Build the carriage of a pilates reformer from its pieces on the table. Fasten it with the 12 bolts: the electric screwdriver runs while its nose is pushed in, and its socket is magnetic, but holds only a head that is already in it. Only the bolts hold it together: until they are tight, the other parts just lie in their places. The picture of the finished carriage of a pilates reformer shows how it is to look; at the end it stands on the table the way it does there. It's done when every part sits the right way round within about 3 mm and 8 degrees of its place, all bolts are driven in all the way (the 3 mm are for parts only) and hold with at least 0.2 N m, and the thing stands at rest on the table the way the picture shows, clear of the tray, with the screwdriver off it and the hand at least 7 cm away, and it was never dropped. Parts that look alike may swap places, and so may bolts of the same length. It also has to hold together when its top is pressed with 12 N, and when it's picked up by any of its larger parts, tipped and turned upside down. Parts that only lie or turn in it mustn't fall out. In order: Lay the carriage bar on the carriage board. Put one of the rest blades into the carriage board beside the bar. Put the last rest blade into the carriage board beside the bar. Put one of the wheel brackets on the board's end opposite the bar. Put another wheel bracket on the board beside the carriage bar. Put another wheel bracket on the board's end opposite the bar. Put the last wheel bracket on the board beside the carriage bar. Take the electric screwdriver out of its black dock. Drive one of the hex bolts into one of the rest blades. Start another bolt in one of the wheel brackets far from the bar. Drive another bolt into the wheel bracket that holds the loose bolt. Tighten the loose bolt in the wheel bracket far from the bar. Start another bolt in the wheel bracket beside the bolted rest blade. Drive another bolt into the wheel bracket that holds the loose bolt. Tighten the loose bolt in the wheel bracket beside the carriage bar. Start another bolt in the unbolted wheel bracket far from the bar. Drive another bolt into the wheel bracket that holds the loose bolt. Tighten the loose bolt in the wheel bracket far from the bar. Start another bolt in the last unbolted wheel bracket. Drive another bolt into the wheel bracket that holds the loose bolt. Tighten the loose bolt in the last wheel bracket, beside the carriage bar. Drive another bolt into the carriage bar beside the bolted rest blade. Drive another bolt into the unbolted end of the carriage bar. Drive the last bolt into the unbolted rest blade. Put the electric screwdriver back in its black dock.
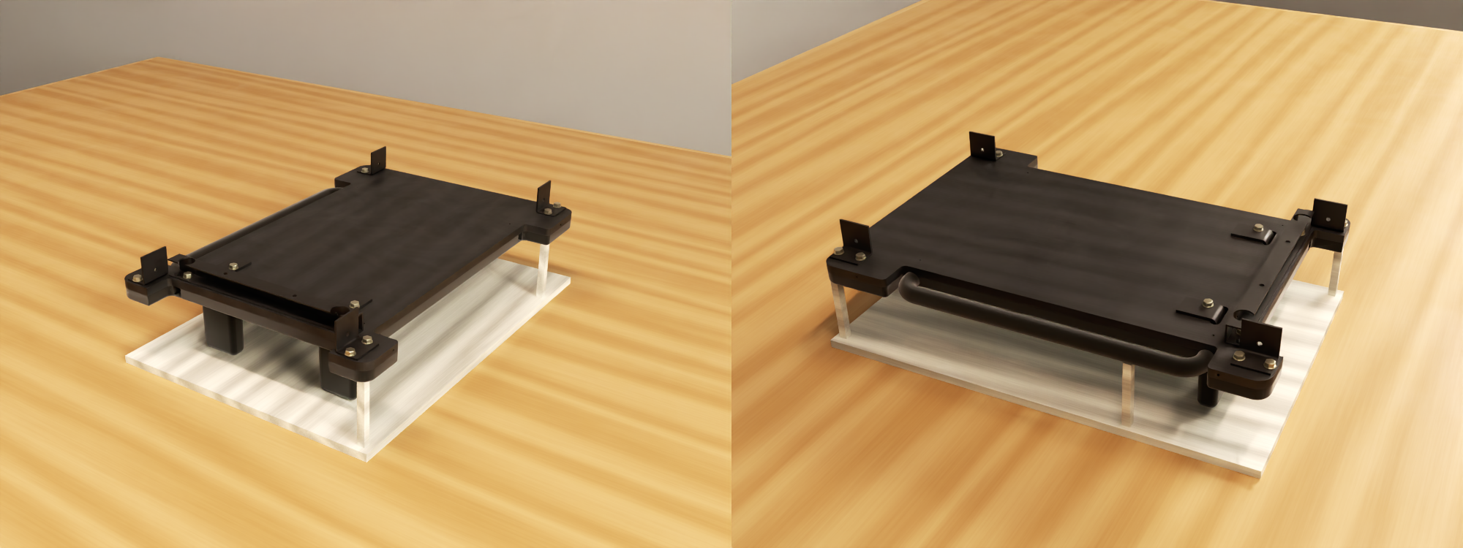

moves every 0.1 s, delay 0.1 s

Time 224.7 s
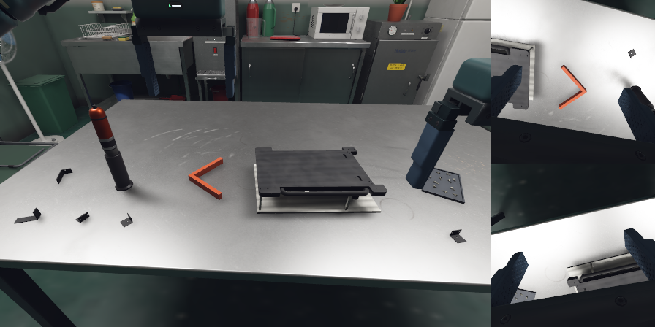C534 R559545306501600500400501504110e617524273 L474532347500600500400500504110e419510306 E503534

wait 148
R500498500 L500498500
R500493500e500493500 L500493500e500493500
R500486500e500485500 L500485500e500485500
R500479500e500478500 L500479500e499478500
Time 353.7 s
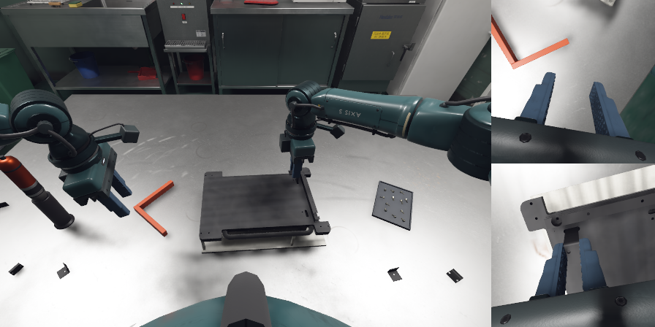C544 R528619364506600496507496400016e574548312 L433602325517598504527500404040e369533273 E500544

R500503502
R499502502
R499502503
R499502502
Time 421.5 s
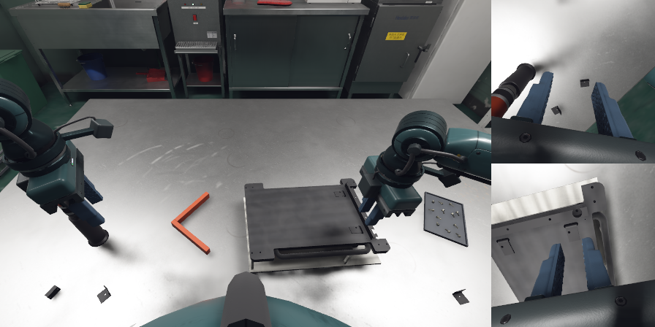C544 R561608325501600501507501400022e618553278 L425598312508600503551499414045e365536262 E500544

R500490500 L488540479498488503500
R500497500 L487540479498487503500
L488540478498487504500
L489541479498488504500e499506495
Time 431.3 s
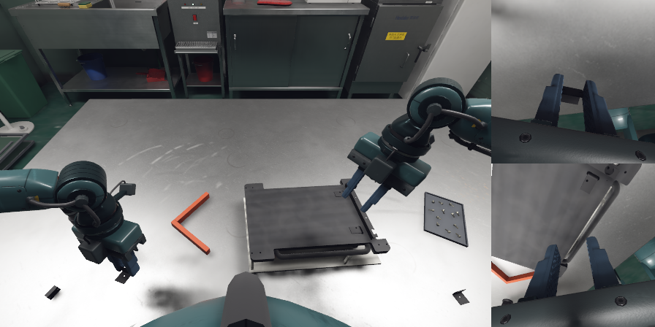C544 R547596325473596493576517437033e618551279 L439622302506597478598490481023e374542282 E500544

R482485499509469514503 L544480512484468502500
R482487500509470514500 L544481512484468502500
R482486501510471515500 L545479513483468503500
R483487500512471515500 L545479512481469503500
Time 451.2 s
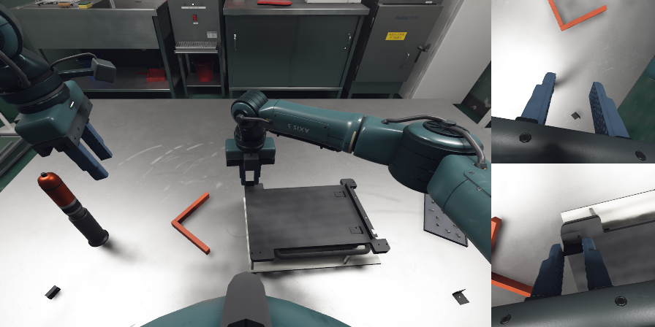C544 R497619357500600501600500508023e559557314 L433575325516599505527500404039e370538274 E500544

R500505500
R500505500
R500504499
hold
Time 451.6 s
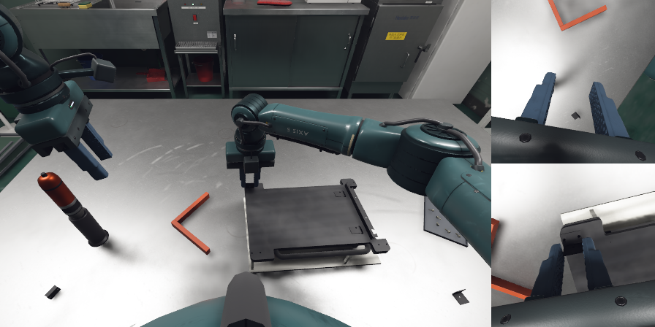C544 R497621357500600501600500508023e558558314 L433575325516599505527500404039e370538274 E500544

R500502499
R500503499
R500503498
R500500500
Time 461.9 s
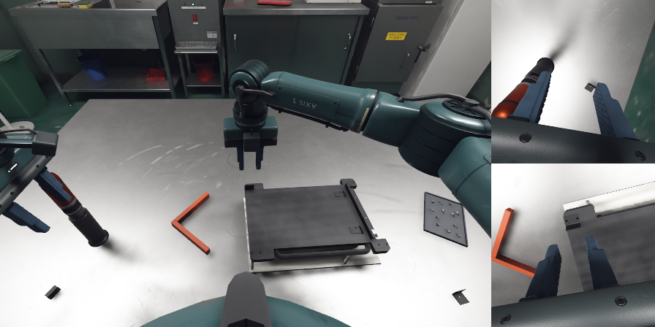C544 R497602356500600501600500507030e560548315 L408593309509600503488504401049e361541243 E500544

L472540482500514504500
L475540482500514504500
L476541483499514504500
L478541485499514504500
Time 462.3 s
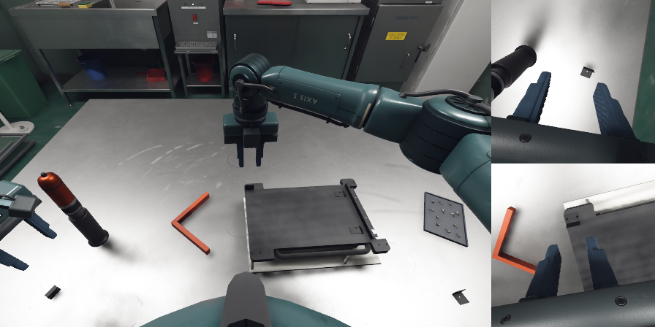C544 R497602356500600501600500507030e560548315 L397610301504600502467503406049e360540234 E500544

L482540488499512503500
L489536492499508502500
L495530497500505501500
L498525499
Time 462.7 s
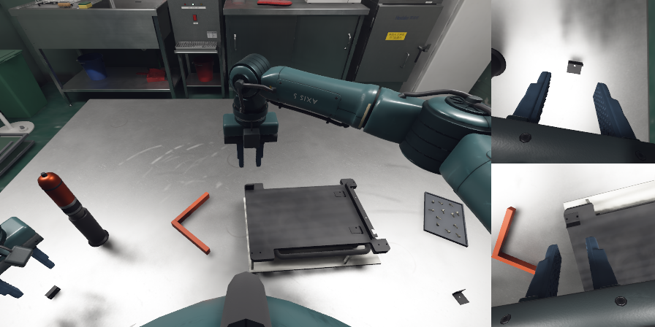C544 R497602356500600501600500507030e560548315 L391627296500600500453500412049e360540235 E500544

L499516500
hold
L500501500
hold
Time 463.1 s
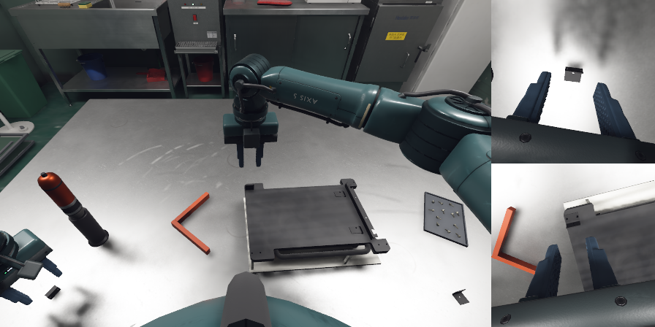C544 R497602356500600501600500507030e560548315 L390632296500600500452500412049e360541237 E500544

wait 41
L500501500500499500497
L502507499500497500500
L505515497500495500497
L505518497500495500500
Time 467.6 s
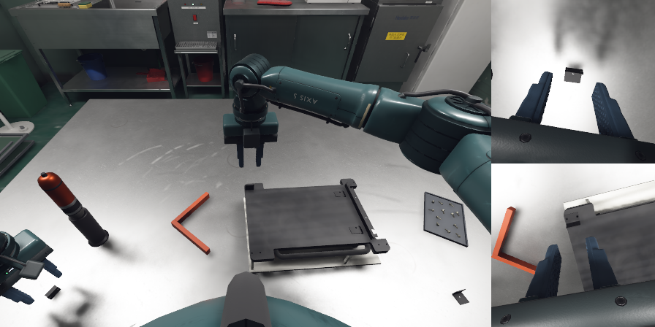C544 R497602356500600501600500507030e560548315 L391634296500600500455500411043e360542238 E500544

L504516498500495500497
L502514499
L500512499500499500497
L500507499
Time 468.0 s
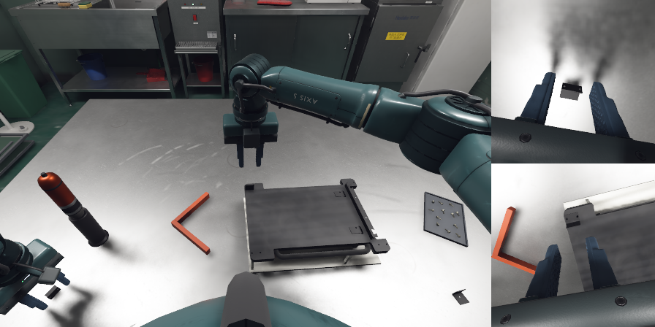C544 R497602356500600501600500507030e560548315 L392641295500600500460500408037e361544241 E500544

L501502500500500500497
hold
hold
L500500500500500500497
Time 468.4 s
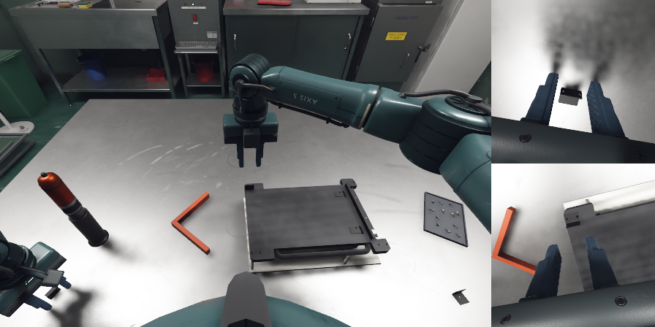C544 R497602356500600501600500507030e560548315 L392643295500600500460500408034e361544241 E500544

hold
L500500500500500500497
hold
L500500500500500500497
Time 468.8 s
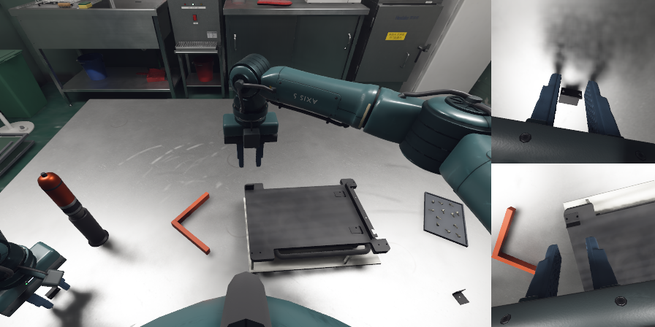C544 R497602356500600501600500507030e560548315 L392643295500600500460500408028e361544241 E500544

hold
L500500500500500500497
hold
L500500500500500500497
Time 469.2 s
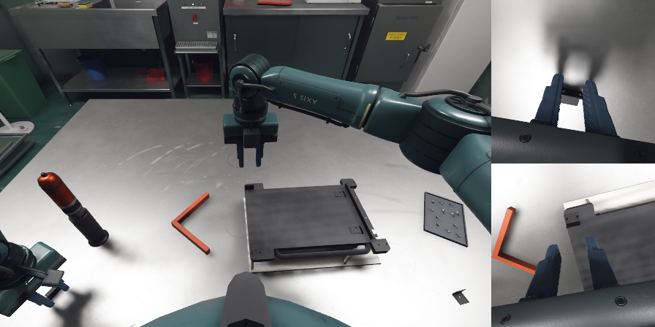C544 R497602356500600501600500507030e560548315 L392643295500600500460500408023e361544241 E500544

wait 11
L500494500
L500484500
L502475501500497500500
L505470502499493499500
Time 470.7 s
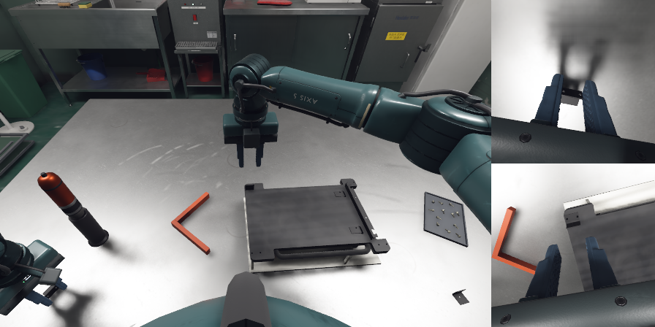C544 R497602356500600501600500507030e560548315 L392638295500600500460500408023e360542239 E500544

L512468505498484498500
L520469510497474496500
L526469514495467496500
L529469514494464496500
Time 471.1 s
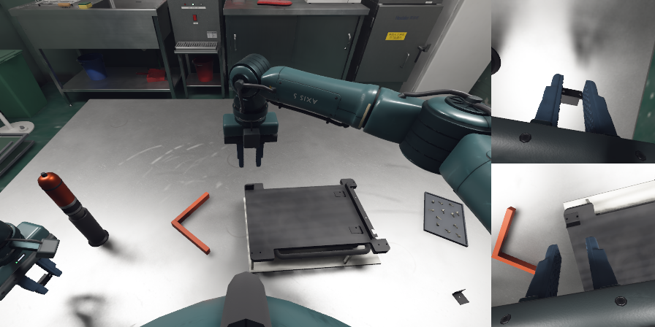C544 R497602356500600501600500507030e560548315 L399624298504600498489498401023e360542240 E500544

L531470513493464496500
L531470514492464497500
L532471516491464498500e505501532
L535473516490464498500
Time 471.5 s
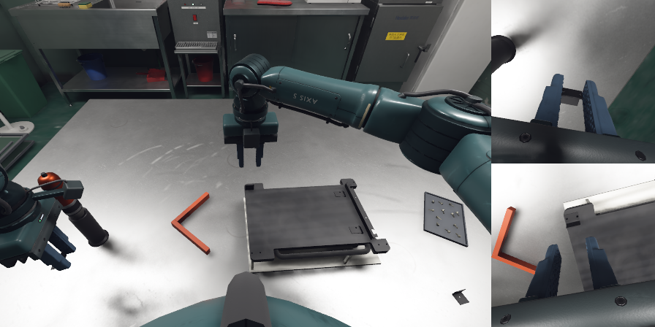C544 R497602356500600501600500507030e560548315 L412611304512599491541487410023e362544251 E500544

L537476516489465499500
L538478516488465499500e512501538
L540479518488465499500
L543482520488465499500
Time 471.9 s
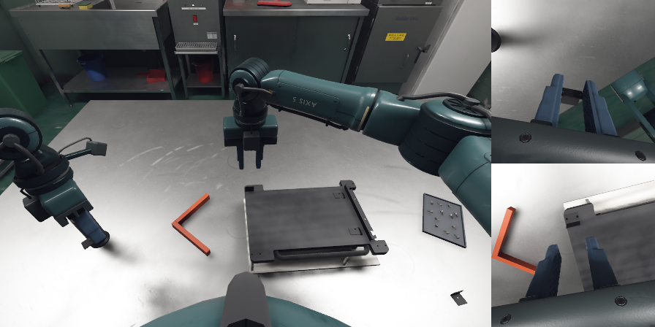C544 R497604356500600501600500507030e560549315 L429602310521596483580473446023e367546268 E500544

L544486520487466500500e520499539
L544486520485466500500
R502498499498497502504 L542486519484467501500
R506496498494491506500 L542487519483468502500
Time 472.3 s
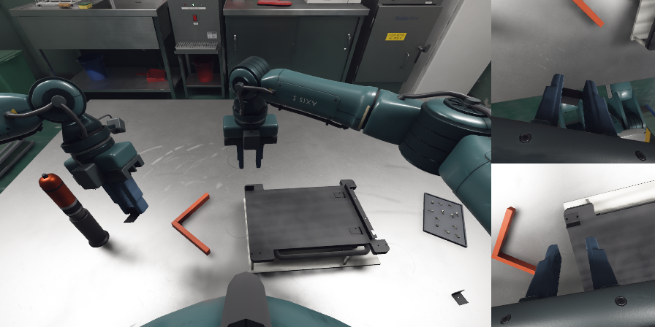C544 R497603356500600501600500507030e560549315 L445595318530593478594468491023e374545281 E500544

R512495497491484511500 L543489520482468503500
R515493496489478517500 L542492520480469504500e531496531
R517492495490475521503 L540496518479471505500
R518490495492475525500 L538499517478472506500
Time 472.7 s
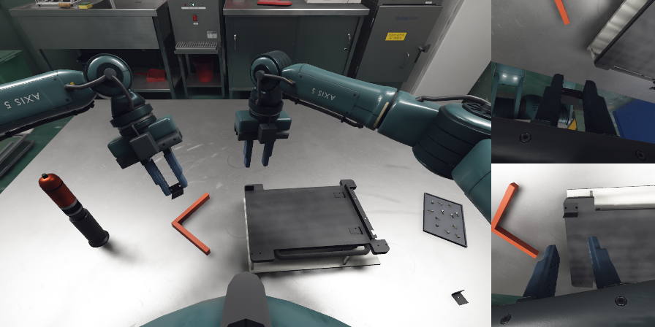C544 R502600355483597485592521532037e569552313 L466590327539586467585480549023e390544298 E500544

R518489495495476528500 L537504516477472506500
R518488496500479529500 L536507516476473507500
R518488497504481530505 L535511516476474508500
R518487498508484531500 L534514515476474509500
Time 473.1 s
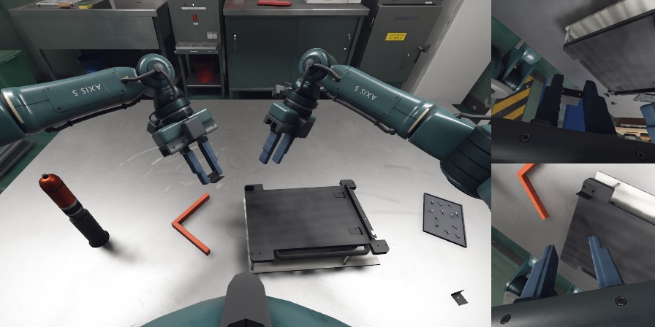C544 R510595353453583470560555558041e581559308 L483592335547577456558511581023e405547308 E500544

R518487499511487532503 L532515515476475509500
R516488499514490531500 L532515515476476509500
R508493498514493526500 L528513513479479509500
R494502495510497518500 L521510510484485507500
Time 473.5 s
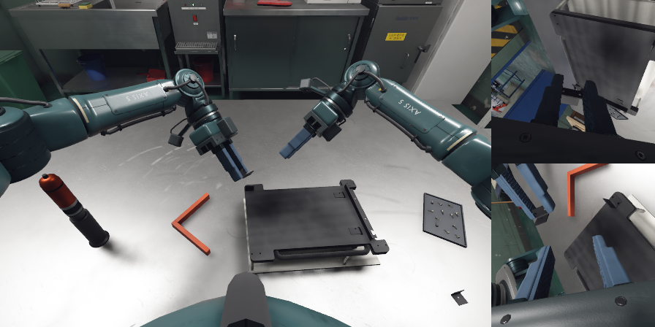C544 R516590352425560471520562576045e591567300 L497598342555566448523548585023e421552312 E500544

R484509493506499510500 L512506507491491504500
R482511493 L505503503497496502500
R486508494500499500504
R493505497
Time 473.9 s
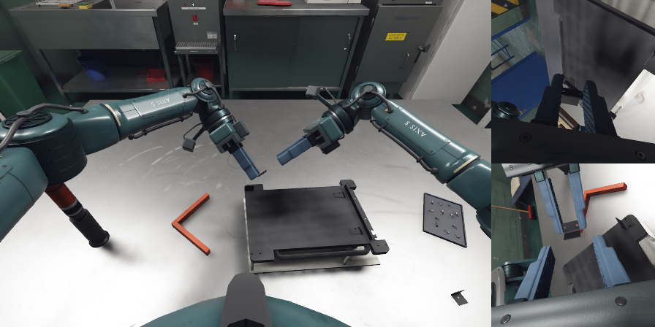C544 R511593349419552473510558581045e591573298 L502600344557563447510559580023e426553313 E500544

R498502500500500500500
R500500500500501500497
hold
R501500500500500500500
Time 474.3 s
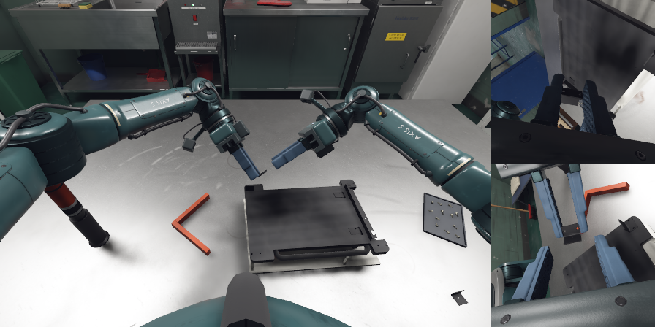C544 R510594349419552473511558581046e591573298 L502600344557563447510558581023e426553313 E500544

hold
R500500500
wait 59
R499500500500500500497
R495503498
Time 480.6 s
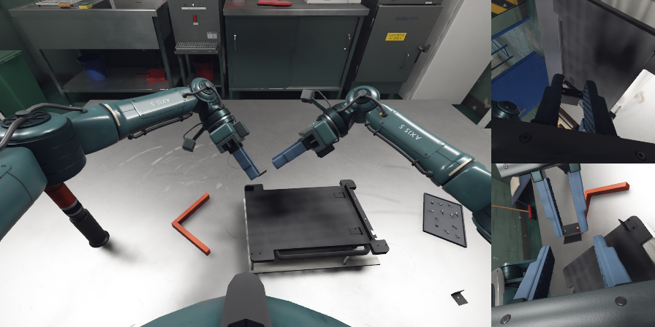C544 R510594349419552473510558581046e591573298 L502600344557563447510558581023e426553313 E500544

R491506496501500500497
R489507496501500500497
R490505497500500500497
R491505496500499500497
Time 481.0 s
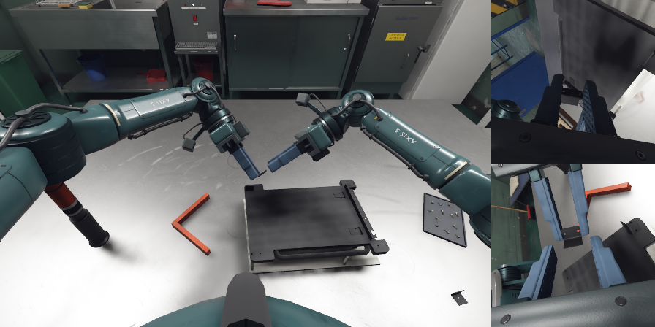C544 R506596348419552474510558581038e590574298 L502600344557563447510558581023e426553313 E500544

R492505497500500500497
R495503498500500500497
hold
hold
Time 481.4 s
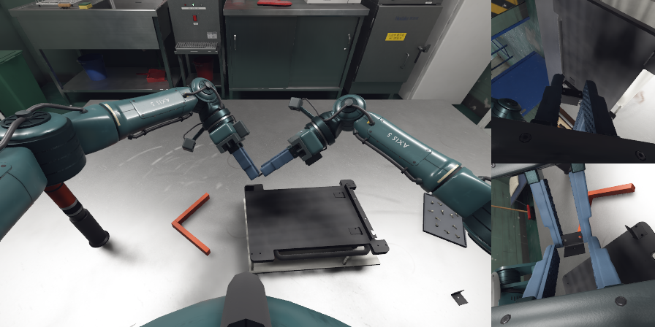C544 R503597346419552473510558581034e589575298 L502600344557563447510558581023e426553313 E500544

R500500500500500500497
hold
R500500500500500500497
hold
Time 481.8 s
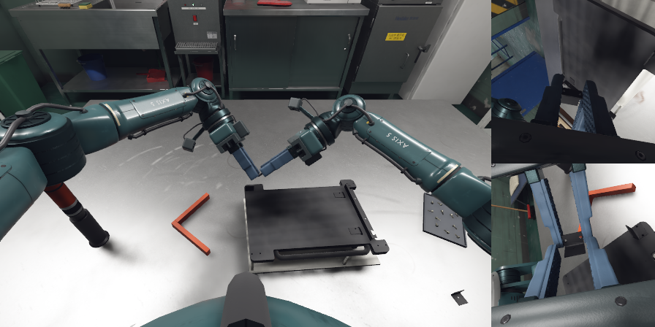C544 R503597346419552473510558581027e589575298 L502600344557563447510558581023e426553313 E500544

R500500500500500500497
hold
R500500500500500500497
hold
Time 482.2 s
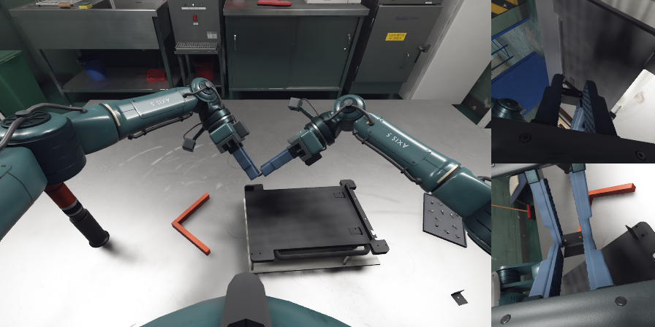C544 R503597346419552473510558581023e589575298 L502600344557563447510558581023e426553313 E500544

R500500500500500501497
hold
R500500500500500500500
hold
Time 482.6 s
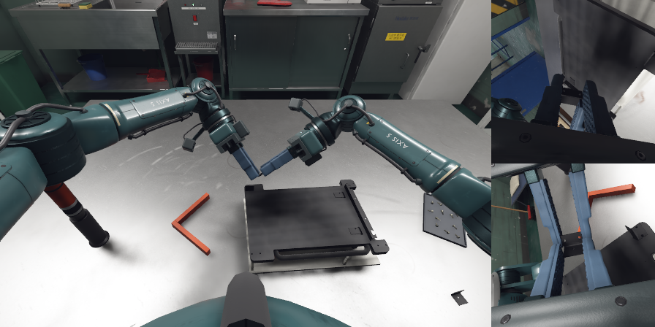C544 R503597346419552473510558581023e589575298 L502600344557563447510558581023e426553313 E500544

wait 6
L500500500499500500509
hold
hold
hold
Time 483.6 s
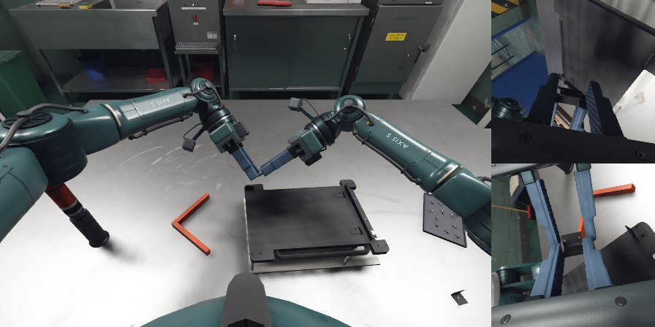C544 R503597346419552473510558581023e589575298 L502600344557563447510559580032e426553313 E500544

L500500501
L496495505
L490489510
L487486512
L488488511
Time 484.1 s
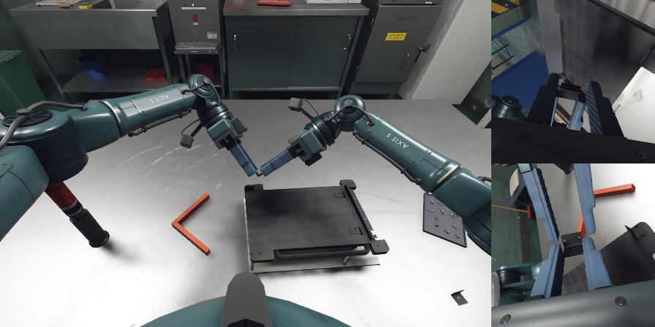C544 R503597346419552473510558581023e589575298 L500598347557563447510559580032e427552313 E500544

L493492508
hold
L500500500
hold
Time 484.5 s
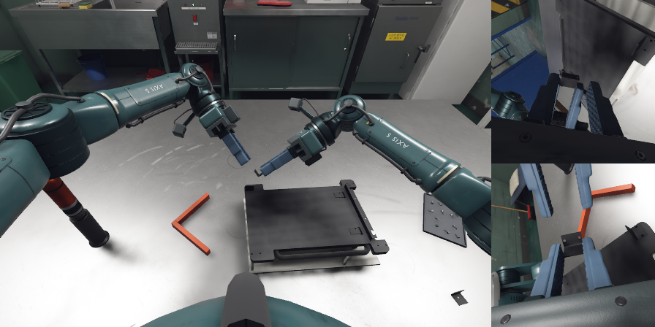C544 R503597346419552473510558581023e589575298 L496594350557563447510559580032e428550314 E500544

hold
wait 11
R504501501499501498500 L498498501501500499500
R514503503498503493500 L493494504502502499500
R525505505497505487500 L487491504506506497504
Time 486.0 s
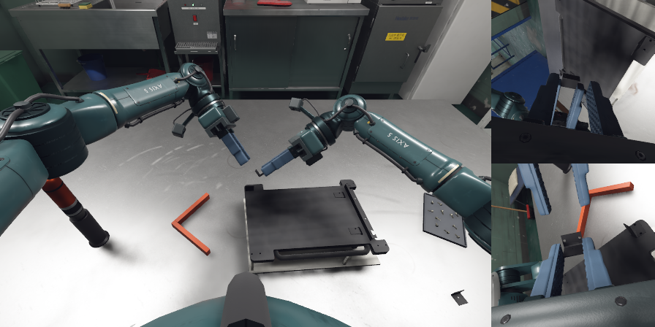C544 R506598347421555474514558580023e590574298 L495593351557563447512558581032e428550314 E500544

R538506508495509480500 L482491498514514493500
R547507511494513475500 L477492491520521490500
R551508512494517473500 L476492488523524488500
R552509512494519472500 L476493488523525488500
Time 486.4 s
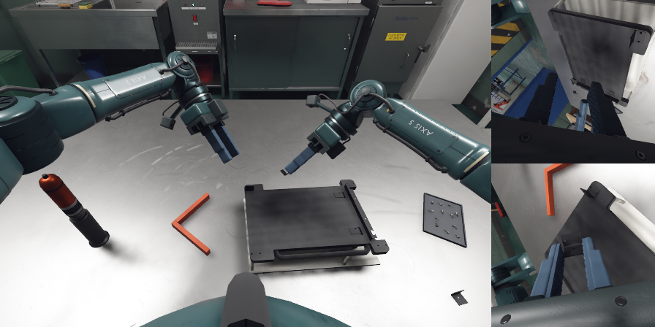C544 R525602352439577482548554570023e597565297 L486590347552569450541532586036e417547312 E500544

R553509513495521473500 L475494489523526489500
R552508513497523474500 L475493490522526490503
R552507512498524475500 L476493489521526490500
R549506511499525476500 L476493489521527491497
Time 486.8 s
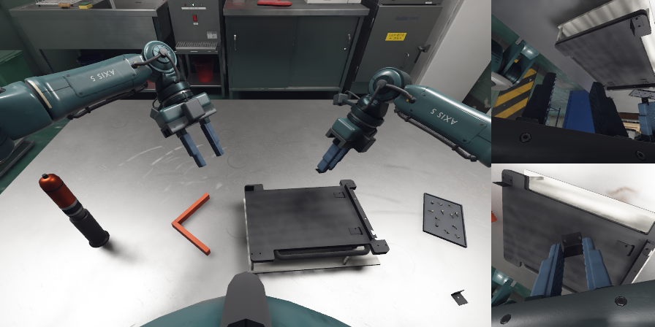C544 R545605357466594492581534548023e601559296 L476587343546577455570500571039e407545309 E500544

R547506510500526477500 L476494489521528491500
R542508509501524479500 L477494489521529492500
R530514507501518485500 L477494488520529493500
R518519505501511492500 L476493489520529494500
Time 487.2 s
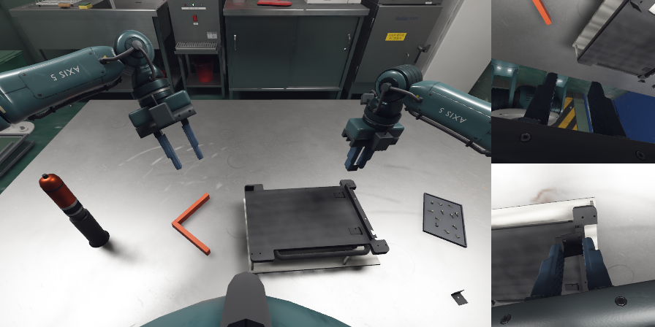C544 R566609361497600500599503512023e603555295 L464584337537586465592470525036e394543301 E500544

R507520502501504497500 L476493490520529494500
R502516501 L477492490519529495505
R500509500 L477492490519530496500
R500502500500500500500 L478492490519531498500
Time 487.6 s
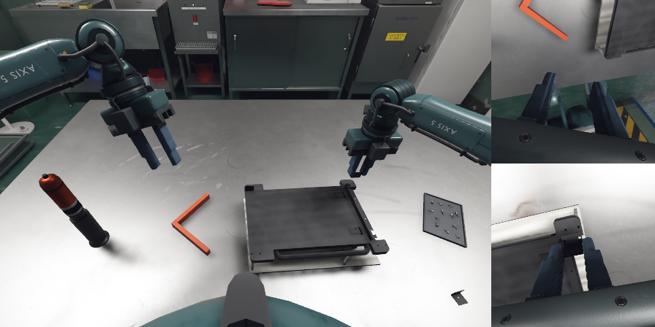C544 R568616362500600501600500509023e603557295 L454582333531592476589464474041e385542294 E500544

L478492489518531499497
L477492489517530499500
L476492490517531500500
L476492491517531502500e483494478
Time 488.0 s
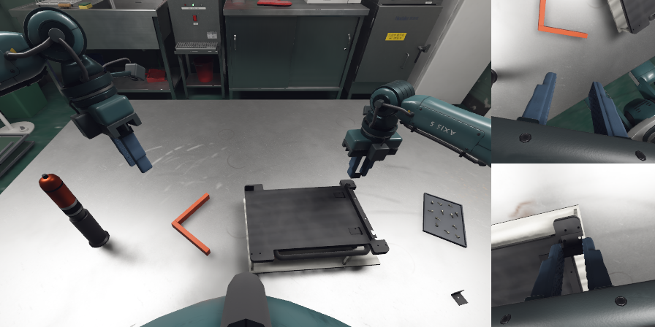C544 R568616362500600501600500508023e603557295 L443578329524597490566476429038e377541285 E500544

L476493491517531503500
L479494492515528504500
L484495494511521503500
L489496496506514502504
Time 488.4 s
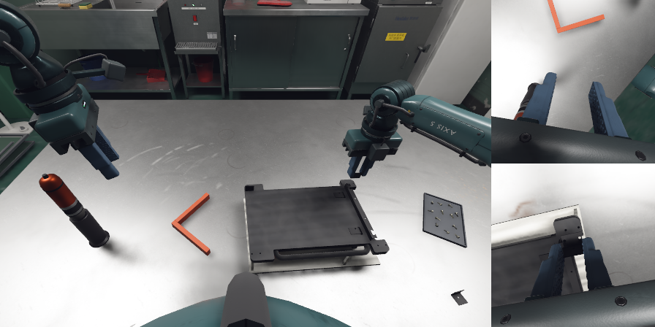C544 R568616362500600501600500508023e603557295 L435576326518598502536496407038e372540278 E500544

L495499498503507501500
L499500499
hold
L500500500499499500504
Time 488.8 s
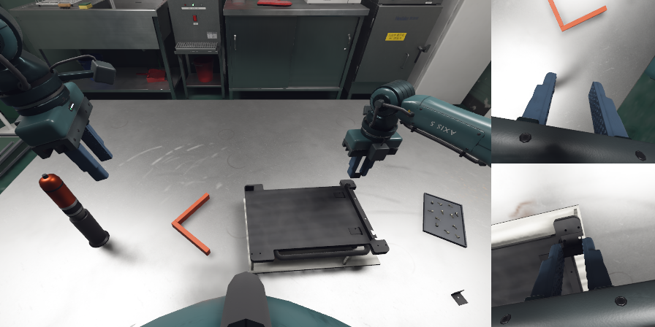C544 R568616362500600501600500508023e603557295 L433575325517598505527501404042e370539274 E500544

hold
hold
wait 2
L500500500500500500503
hold
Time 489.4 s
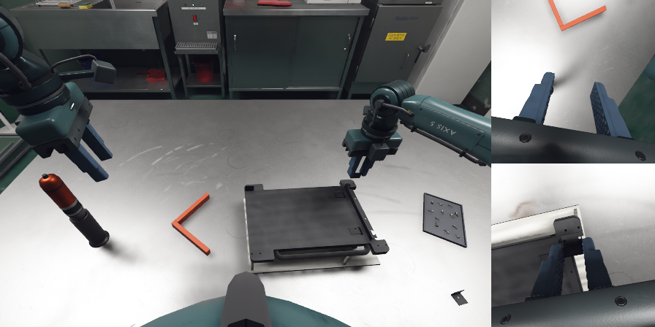C544 R568616362500600501600500508023e603557295 L433575325517598505528500404042e370540275 E500544

L500500500500500500497
hold
hold
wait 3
L500500500500500500503
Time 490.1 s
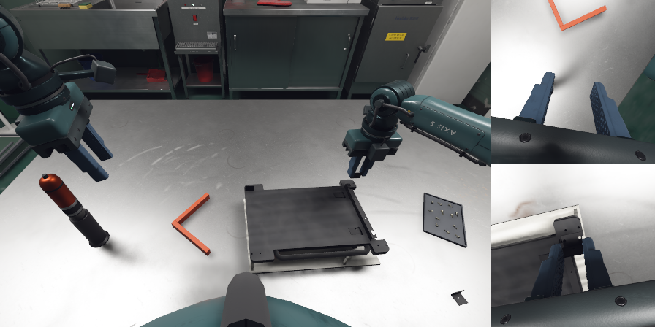C544 R568616362500600501600500508023e603557295 L433575325517598505528500404042e370539275 E500544

hold
L500500500500500500497
hold
hold
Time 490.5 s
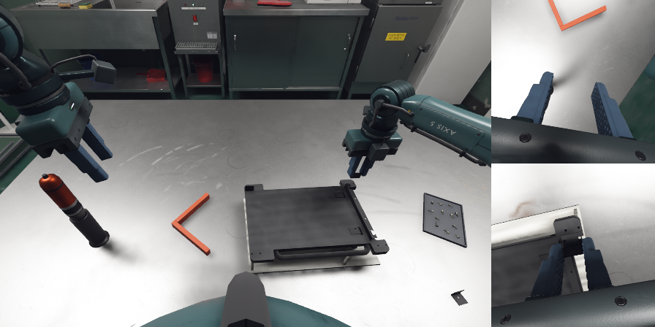C544 R568616362500600501600500508023e603557295 L433575325517598505528500404042e370539275 E500544

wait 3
L500500500500500500503
hold
L500500500500500500497
hold
